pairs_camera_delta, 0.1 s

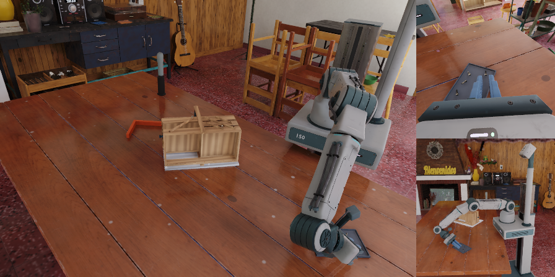R 385 285 794, 72 34 61, 42 49 -77, 14. Base. Camera 679, 4 -85 -52

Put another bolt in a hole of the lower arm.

position x=+9 y=+5 z=+7 grip=-5 | base forward=+0 left=+0 turn_left=+0.0
